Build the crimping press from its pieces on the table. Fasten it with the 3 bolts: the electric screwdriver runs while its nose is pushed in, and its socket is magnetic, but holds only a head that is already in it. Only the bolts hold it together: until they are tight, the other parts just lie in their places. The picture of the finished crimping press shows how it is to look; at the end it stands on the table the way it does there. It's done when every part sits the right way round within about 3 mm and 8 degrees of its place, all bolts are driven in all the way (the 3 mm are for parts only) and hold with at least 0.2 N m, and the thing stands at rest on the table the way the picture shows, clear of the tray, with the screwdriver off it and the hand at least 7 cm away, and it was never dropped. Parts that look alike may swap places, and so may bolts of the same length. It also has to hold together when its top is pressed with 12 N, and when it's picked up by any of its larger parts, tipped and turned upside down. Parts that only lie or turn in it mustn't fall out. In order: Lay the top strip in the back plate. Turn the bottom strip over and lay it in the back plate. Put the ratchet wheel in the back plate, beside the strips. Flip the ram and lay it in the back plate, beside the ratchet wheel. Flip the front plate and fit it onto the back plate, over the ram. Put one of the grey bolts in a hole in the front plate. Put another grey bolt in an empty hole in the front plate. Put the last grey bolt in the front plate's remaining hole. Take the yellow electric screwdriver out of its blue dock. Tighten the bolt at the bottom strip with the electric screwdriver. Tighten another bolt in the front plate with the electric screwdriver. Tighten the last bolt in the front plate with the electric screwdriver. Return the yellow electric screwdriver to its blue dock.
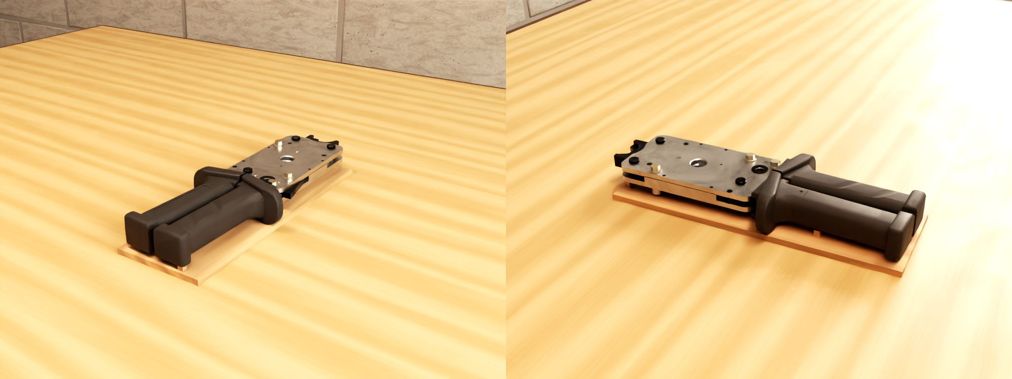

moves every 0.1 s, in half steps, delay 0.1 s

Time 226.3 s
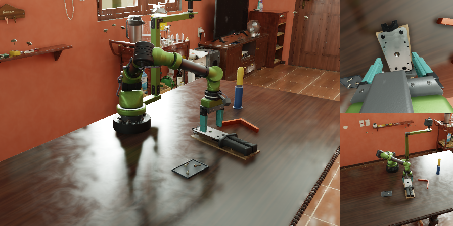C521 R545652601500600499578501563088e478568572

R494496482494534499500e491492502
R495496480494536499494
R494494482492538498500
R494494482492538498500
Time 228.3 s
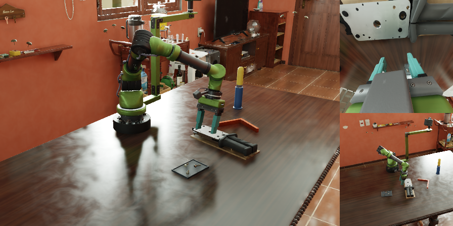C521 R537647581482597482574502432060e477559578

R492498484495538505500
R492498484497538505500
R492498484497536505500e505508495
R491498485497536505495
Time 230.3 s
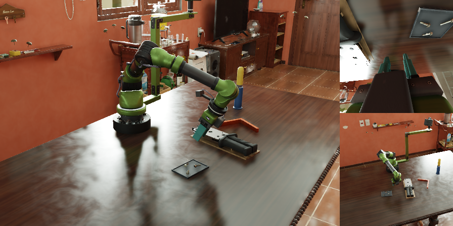C521 R529646566462588528443501418038e481569572

R495502486505536505500
R497502487505536503497e485518484
R497502487503536503500
R497504489505536503506
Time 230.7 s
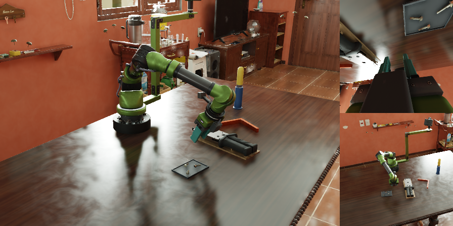C521 R528646564468586540424502434037e479571570

R497504489505538503500
R499502487505538503500
R499502485505536503500
R499502487508536502500
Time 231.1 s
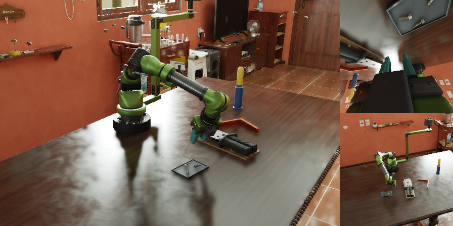C521 R527646561478583551409502459034e476574568

R498502485506538501503e472516487
R498504483506538501500
R500504484506536501500
R501506486506536501495
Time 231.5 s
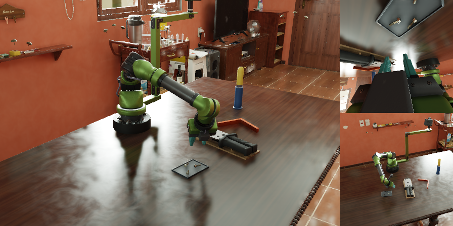C521 R527647557495580560401502489037e469577565

R501508486506538499500
R500508484506538499500
R500508484506536499505e477494501
R500510484507536498500e486484507
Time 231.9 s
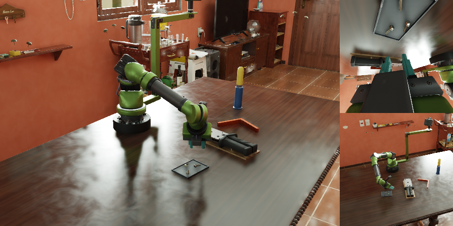C521 R527649554513577563402501518032e463578564

R500508484505536497500e489480510
R500508482505538497500e491478510
R500510482507538498500e493480511
R500512482505536497500e495480511
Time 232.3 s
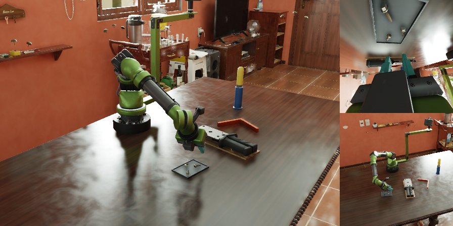C521 R527651550530574560409502542032e462575565

R500512482505536495500e497480512
R499510479505538495500e499480512
R499508479505536497500e501482511
R500508484505534497500e501484511
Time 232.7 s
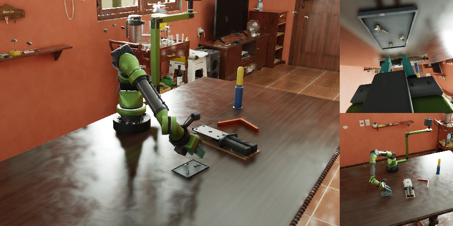C521 R527653546548570552425502566032e461570568

R499508485505530497500
R499506485504524499500e504490507
R499504487502518499500
R500502492502512499500e509492506
